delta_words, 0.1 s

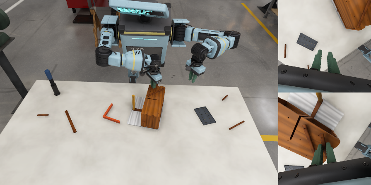R 96 879 925, 0 100 0, -53 0 85, 11. L 332 770 868, 0 100 0, -53 0 85, 17. Base. Camera 1823, 0 71 70, 100 0 0

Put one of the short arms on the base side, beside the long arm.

R right 3 down 2 near 5 tipaway 0 close 3 L right 0 tipaway 0
